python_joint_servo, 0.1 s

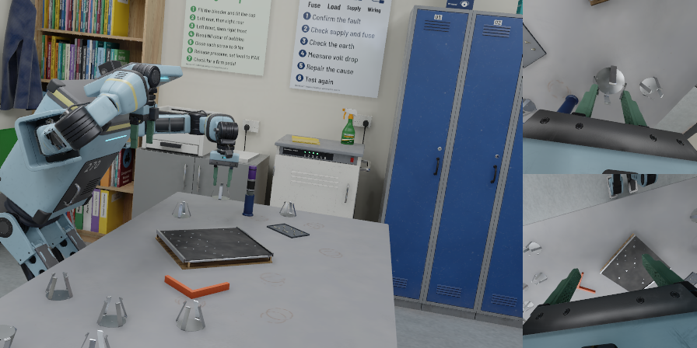R joints 140 50 -66 119 -58 116 -101, 367 -228 353, 1 0 -100, 0 100 0, 110. L joints 125 41 -90 99 -86 93 -21, 529 209 159, -1 1 -100, -98 -19 1, 43. Torso joints 356. Base. Camera 1062 -1913 649, -17 97 -20, 97 20 11
right.servo_j([2.439, 0.875, -1.156, 2.080, -1.011, 2.017, -1.759])
right.gripper.move(0.110)
left.servo_j([2.188, 0.722, -1.562, 1.726, -1.499, 1.627, -0.374])
left.gripper.move(0.043)
torso.move(0.356)
base.move(0.000, 0.000, 0.000)

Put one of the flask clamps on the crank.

right.servo_j([2.437, 0.875, -1.156, 2.082, -1.012, 2.014, -1.759])
left.servo_j([2.174, 0.573, -1.553, 1.585, -1.509, 1.620, -0.445])
left.gripper.move(0.033)
